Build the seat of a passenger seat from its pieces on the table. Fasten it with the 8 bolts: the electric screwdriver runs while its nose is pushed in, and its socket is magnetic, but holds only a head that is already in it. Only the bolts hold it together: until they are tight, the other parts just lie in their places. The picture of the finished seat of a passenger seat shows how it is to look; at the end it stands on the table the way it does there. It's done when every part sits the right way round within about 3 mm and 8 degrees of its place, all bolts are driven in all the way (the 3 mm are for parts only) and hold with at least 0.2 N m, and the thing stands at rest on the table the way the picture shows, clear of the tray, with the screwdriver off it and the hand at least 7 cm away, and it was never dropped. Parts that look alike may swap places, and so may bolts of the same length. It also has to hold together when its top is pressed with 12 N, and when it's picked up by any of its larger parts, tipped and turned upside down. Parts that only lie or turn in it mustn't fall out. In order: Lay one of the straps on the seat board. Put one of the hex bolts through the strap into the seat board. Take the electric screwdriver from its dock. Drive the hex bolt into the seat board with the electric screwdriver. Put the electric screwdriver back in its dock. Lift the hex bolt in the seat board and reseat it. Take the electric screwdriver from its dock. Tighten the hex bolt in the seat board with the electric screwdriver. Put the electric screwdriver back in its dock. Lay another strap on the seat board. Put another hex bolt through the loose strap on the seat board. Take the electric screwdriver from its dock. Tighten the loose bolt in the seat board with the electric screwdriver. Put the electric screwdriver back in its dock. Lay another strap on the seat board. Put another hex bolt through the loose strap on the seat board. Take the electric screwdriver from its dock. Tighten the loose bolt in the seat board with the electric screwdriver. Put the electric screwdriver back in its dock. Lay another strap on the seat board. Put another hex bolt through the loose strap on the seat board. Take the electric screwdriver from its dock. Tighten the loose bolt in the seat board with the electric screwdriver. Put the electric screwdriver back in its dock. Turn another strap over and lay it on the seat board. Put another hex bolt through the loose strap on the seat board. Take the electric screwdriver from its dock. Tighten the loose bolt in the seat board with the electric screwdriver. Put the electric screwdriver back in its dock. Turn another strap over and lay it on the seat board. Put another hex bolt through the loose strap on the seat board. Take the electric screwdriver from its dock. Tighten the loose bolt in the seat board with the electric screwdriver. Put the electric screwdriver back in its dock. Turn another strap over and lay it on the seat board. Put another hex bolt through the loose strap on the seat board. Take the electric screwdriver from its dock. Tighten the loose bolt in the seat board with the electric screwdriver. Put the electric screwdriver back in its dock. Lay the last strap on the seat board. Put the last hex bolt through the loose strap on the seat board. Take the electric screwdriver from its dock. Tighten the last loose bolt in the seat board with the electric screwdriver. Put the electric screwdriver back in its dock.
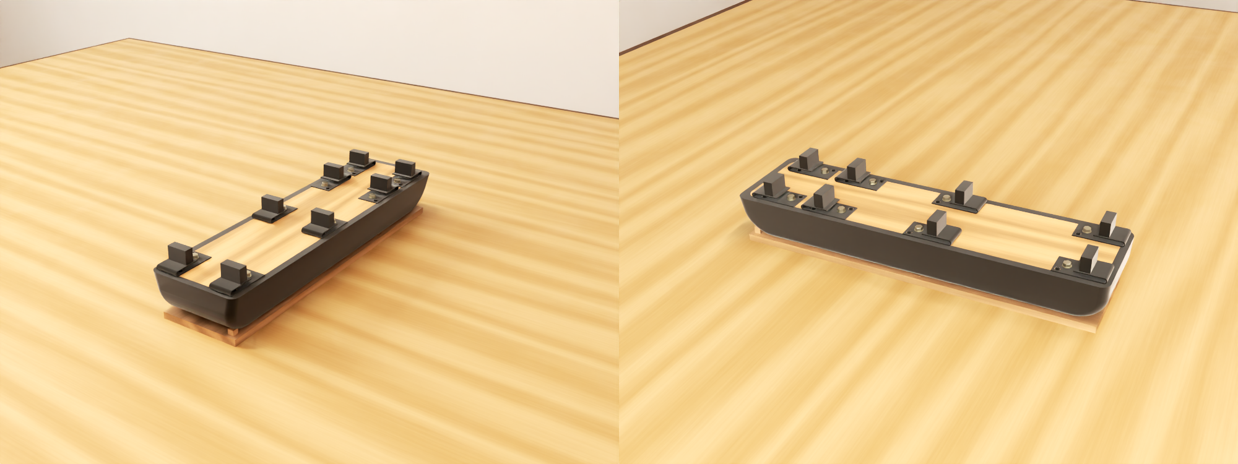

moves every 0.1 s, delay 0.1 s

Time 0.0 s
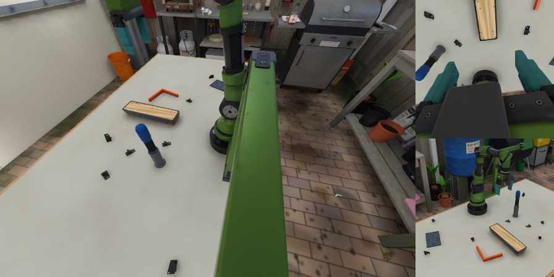C551 R441545390500600500524500597094e511503360

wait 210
R500501501500500500460
R502505503500501500460
R504510507500502500460
R508517513500503500500
R511525519500504500500
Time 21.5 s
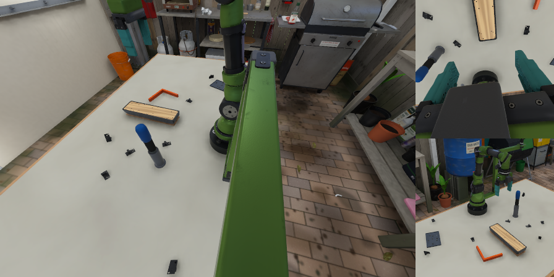C551 R442547391500600500525500597094e512502360

R514532525500505500500
R515537529500506500500
R515541530500506500460
R515542529500506500464
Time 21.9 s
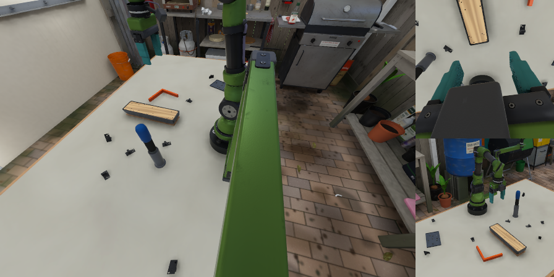C551 R448563403500600500533500594063e513502361

R515542529501506500500
R514542529501506500500
R513543528500506500500
R514544527500507500500
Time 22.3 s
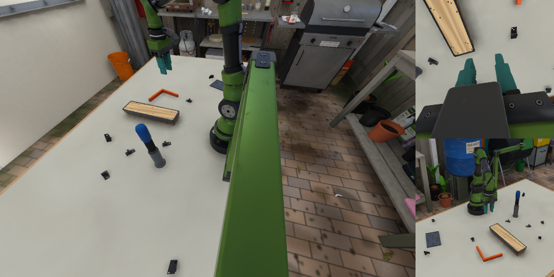C551 R454579414500600500540500592034e510503364

R514544526500507500500
R515543527501506500500
R516542527501505500500
R516540526500505500500
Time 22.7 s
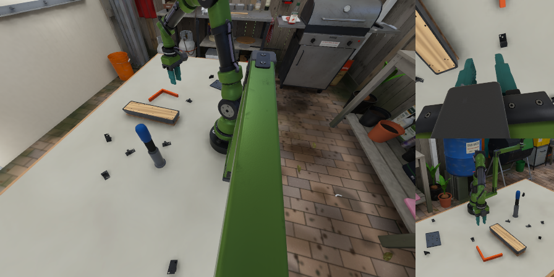C551 R460598426501600500549500587034e503506372

R513535520500504501500
R509528513501503501500
R505519506501502500500
R502511502
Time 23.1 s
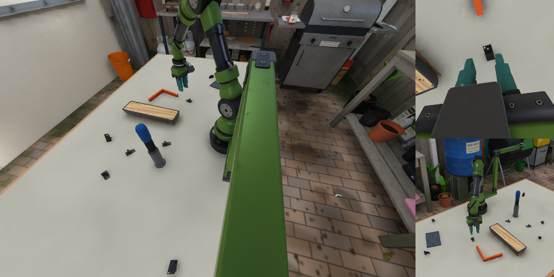C551 R466614435500600500554500584034e498511381

hold
R499501500
hold
hold
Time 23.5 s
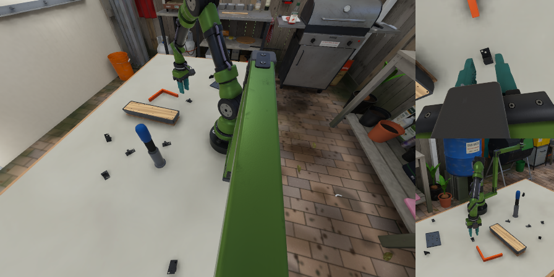C551 R466617436500600500555500583034e497512382

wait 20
R501502499500499500500
R503505498500498500500
R506510497499495500500
R508515495499493500500
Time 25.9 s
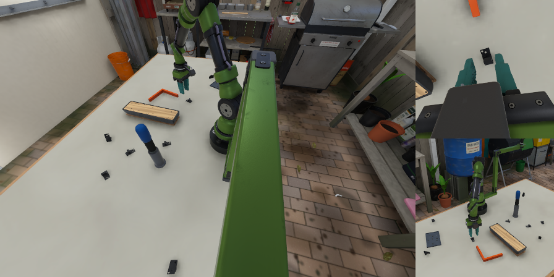C551 R467618435500600501554499584034e497512382

R507517495500493500500
R506517496500495501500
R504516497500497501500
R503515498500498500500
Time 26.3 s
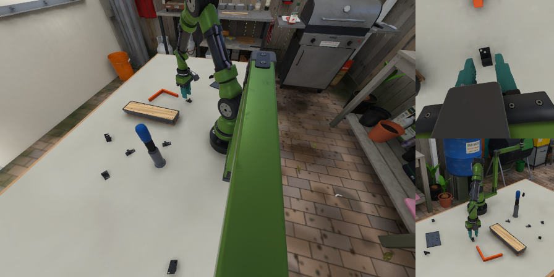C551 R470626433500600500545501589034e496513386

R501512500
R500509500
R500505500
hold
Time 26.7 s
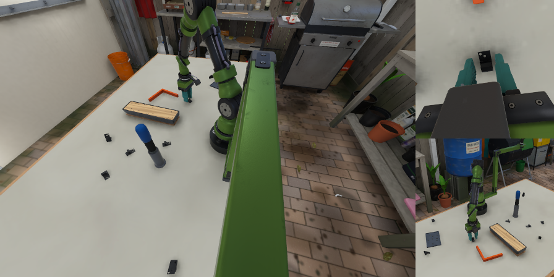C551 R470630433500600500544500590034e495515388

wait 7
R500500500500500500466
hold
hold
hold
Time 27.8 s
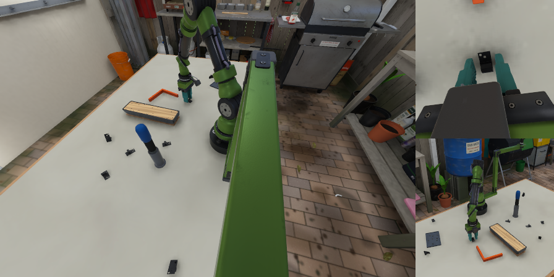C551 R471631433500600500544500590030e495515388

hold
hold
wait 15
R500498500
R500494500
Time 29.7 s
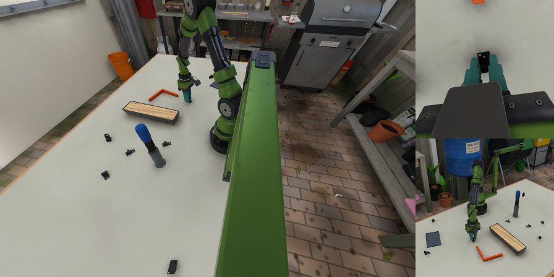C551 R471630433500600500544500590017e495515388

R499488499
R497483495
R496482489500499500500
R494482483500497500500
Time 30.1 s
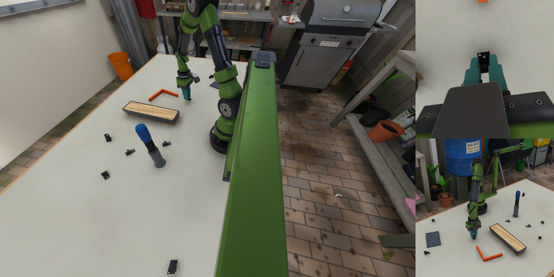C551 R470625431500600500544500590017e497513385

R490483474500496500500
R487485466500496500500
R485486460500495500500
R483485456500495500500
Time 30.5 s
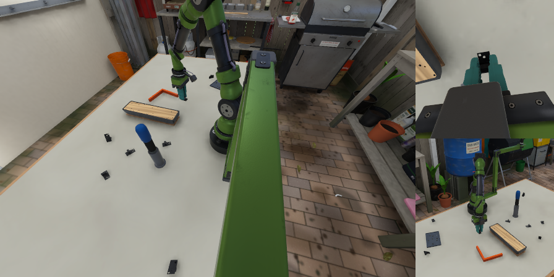C551 R465618419499600500538500592017e501508376

R483487457500495500500
R485490461500495500500
R488495468499495500500
R490500475499497500500
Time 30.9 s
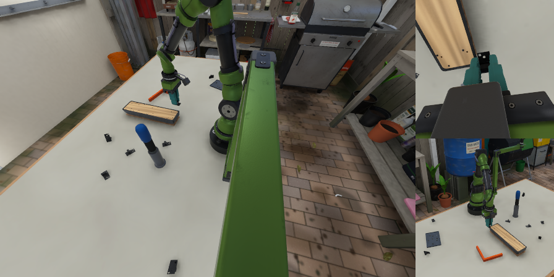C551 R458612401499600501531499595017e505504366

R493503484500498500500
R497505493
R500504498
R500502500
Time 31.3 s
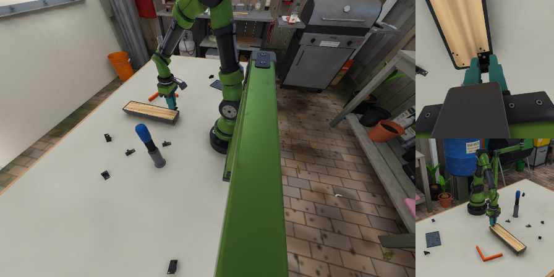C551 R456614395499600501529499596017e505504365

hold
hold
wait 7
R500502500
R501505501
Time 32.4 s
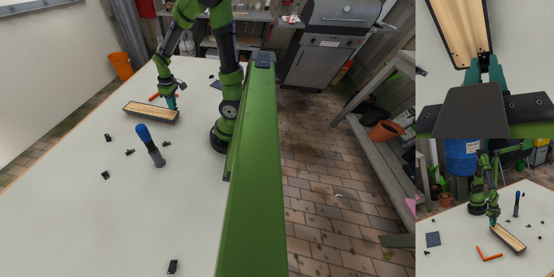C551 R455614395499600501529499596017e505504365

R501508501
R500510501
R500510500
R500507500
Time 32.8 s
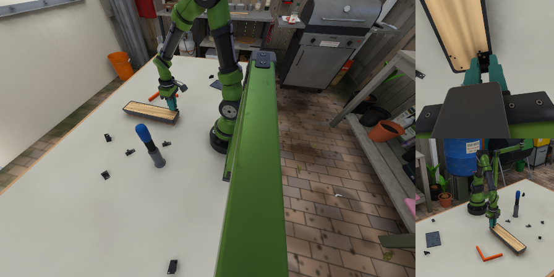C551 R456617396499600501529500596017e503505366

R499505500
R499503500
R499503500
hold
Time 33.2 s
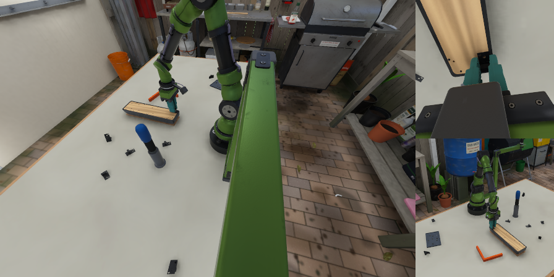C551 R455619396500600501529500596017e501506367

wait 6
R500501500
hold
R500500500
hold
R500500501
R499500501
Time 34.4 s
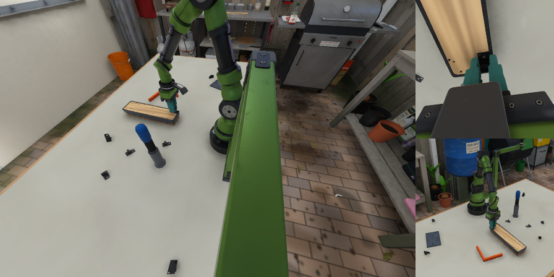C551 R455620396499600501529499596017e501506367

hold
R500500501
hold
R499501499
hold
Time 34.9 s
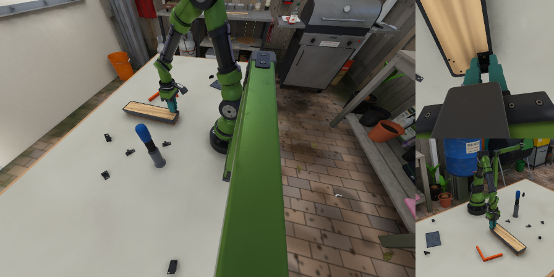C551 R455620396499600500529500596017e501506367

hold
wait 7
R499501499500500501504
R500500500
R500500500499500500515
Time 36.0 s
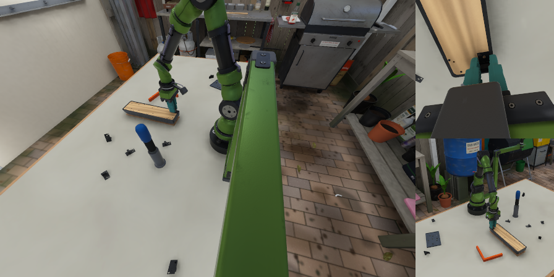C551 R455620396500600501529499596017e501506367

R500500500499500500510
hold
hold
hold
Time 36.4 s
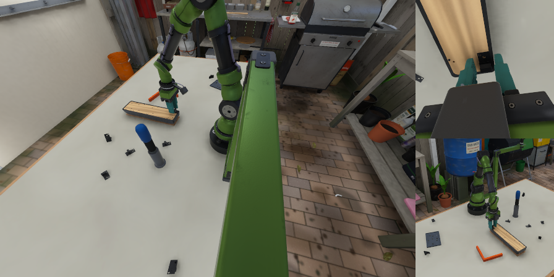C551 R456620396499600500529500596032e501506367

hold
R500499500
R500496501
R501493501
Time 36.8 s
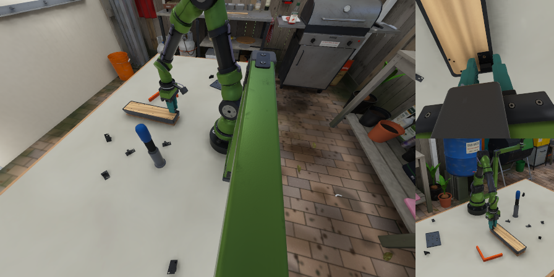C551 R456619396499600500529500596027e501506367

R505490505500501500500
R510488510500502500500
R514489514500503499500
R516492518500503499500
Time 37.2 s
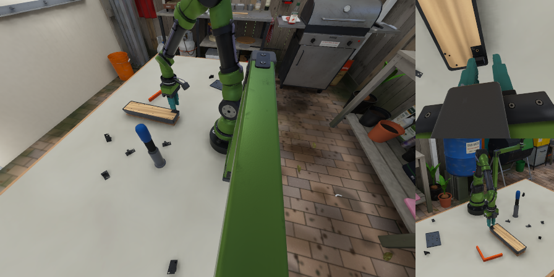C551 R459614400500600500531500595027e506504366

R521491526499505499500
R527490533499506499494
R531491537499507499500
R533492540499507499500
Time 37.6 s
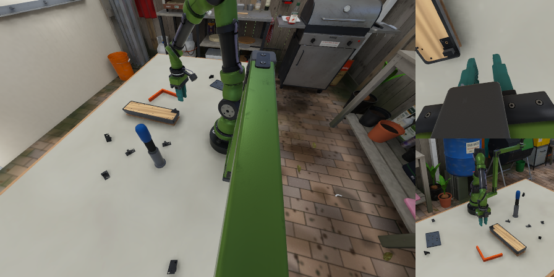C551 R471610413501600499539501592027e509504367

R534492541499507499500
R534492542500507498495
R534494541500508498500
R536497540500508498500
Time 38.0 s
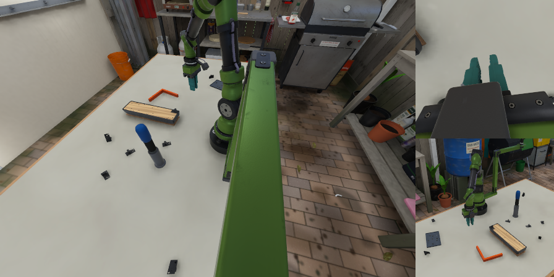C551 R484607429502600498548501588018e509505372

R536499541500507498500
R534499542499507499500
R533498542499507499500
R532497542500508498500
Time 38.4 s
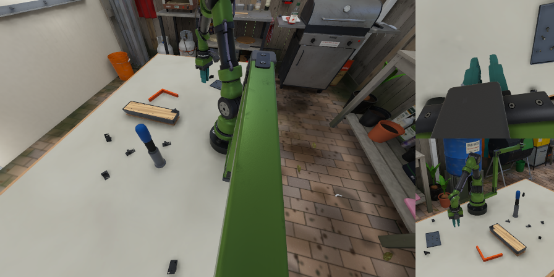C551 R499606447503600496557502582018e508508382

R534498541500508498500
R535499540500507499500
R535501539500507499500
R532502537500507498500e499522530
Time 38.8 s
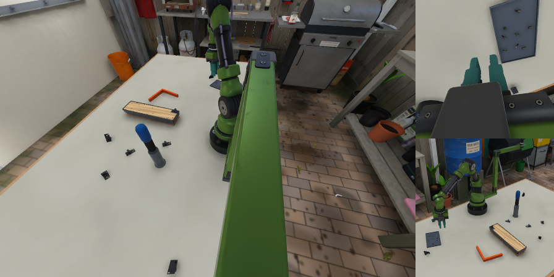C551 R516606466505600494567501574018e509517399

R526503530500505499500e495521525
R519504522501504499500
R512505513e496512512
R506506506
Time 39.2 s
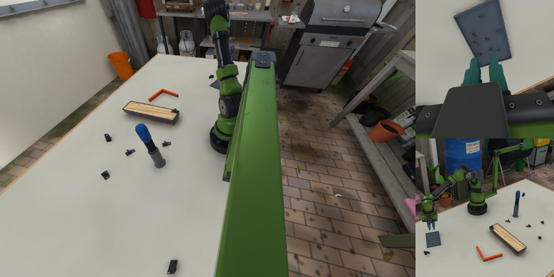C551 R526607476507600494572500569018e507525408

hold
hold
hold
hold
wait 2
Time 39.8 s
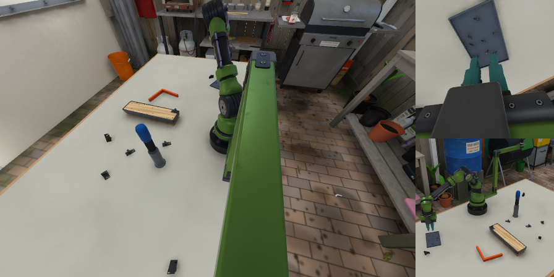C551 R526608477507600494572499569018e507525408

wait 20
R500501500500500500494
R501502499501501501500
R502505499503503502500
R503510498506505503500
R504515496509507505500
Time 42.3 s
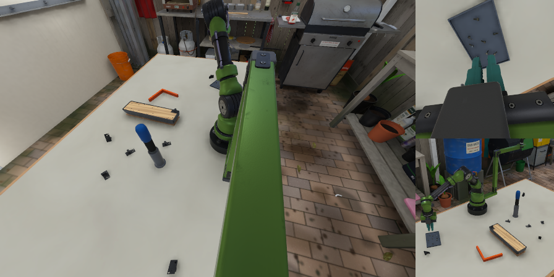C551 R526610476505600496573499568012e507525408

R504521495512509508500e500492491
R505526494514511510500e499494493
R506526495514511510503e502496496
R506522496512510509500e507497499
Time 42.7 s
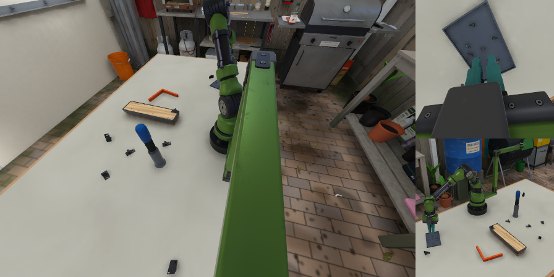C551 R528619474495599513582497557012e508522405

R505516497509507507500e508499501
R503512497506505505496
R502511498504503504500e503502503
R502510499502502502500
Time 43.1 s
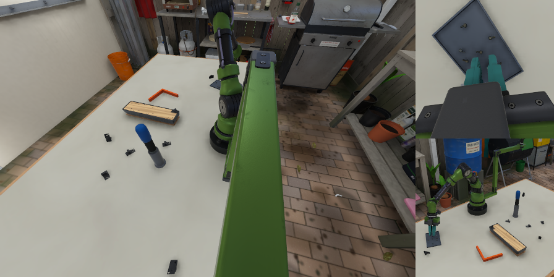C551 R530626473487595528588499547015e511521405

R501509499501501501506e498505505
R501508500501500501514
R501505501500500500500
R501502501500500500495
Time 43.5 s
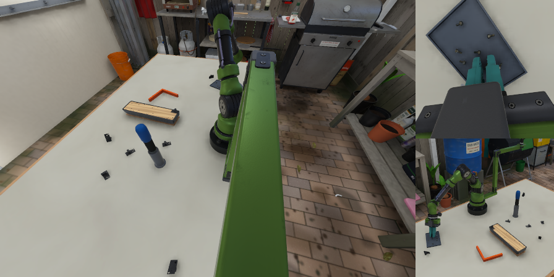C551 R531631472485594530589500546016e511523407

R500500500500500500494
hold
hold
R500500500500500500494
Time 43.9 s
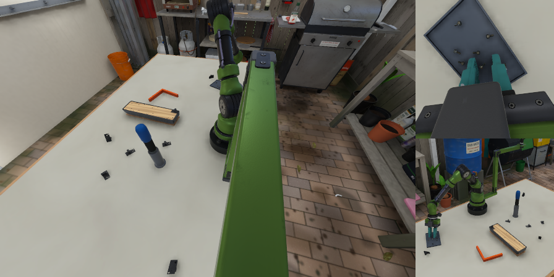C551 R531631472485594530589500546022e511523407

hold
R500500500500500500494
R500500500500500500494
hold
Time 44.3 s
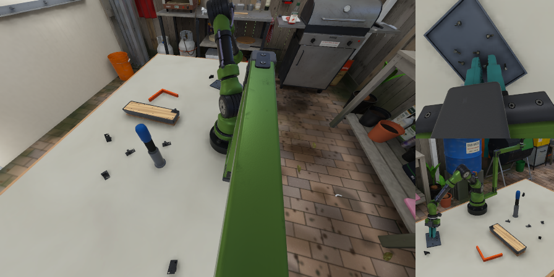C551 R531631472485594530589500546013e511523407

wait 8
R500500500500500500497
hold
hold
R500500500500500500497
R500500500500500500497
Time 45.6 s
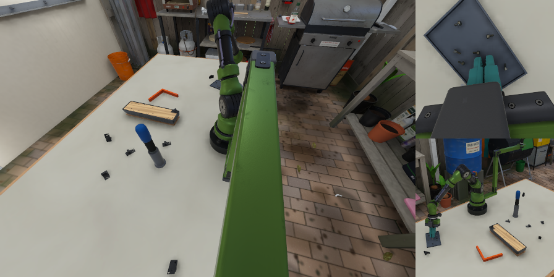C551 R531631472485594530589500545007e511523407

hold
hold
hold
hold
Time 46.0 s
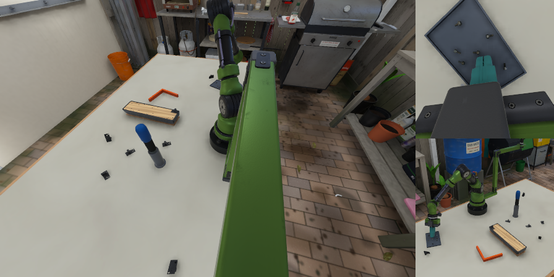C551 R531630472485594530589500545000e511523407

hold
hold
hold
hold
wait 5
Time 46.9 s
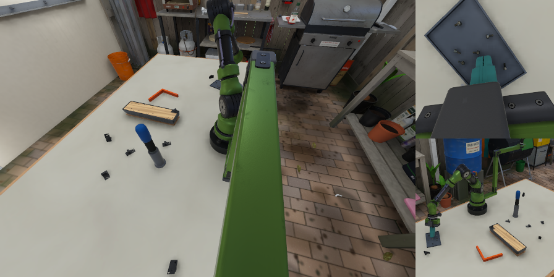C551 R531630472485594530589500545000e511523407

R499502500500500500518
hold
hold
hold
hold
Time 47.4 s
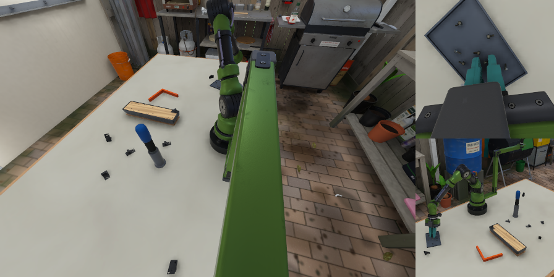C551 R531631472485594530589500545018e511523407

hold
hold
R501496500e494500499
R501491500499501500500
R502487501497504500500
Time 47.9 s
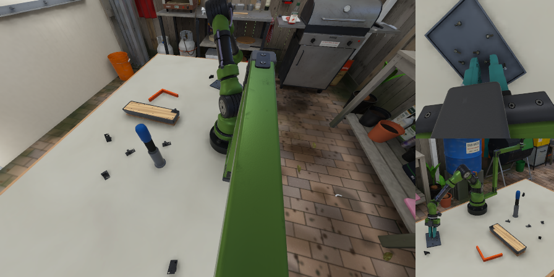C551 R531630472485594530589500545018e510523407

R504485503495509500500
R506486504491515501500
R506489505488520501500
R507491505487524499500
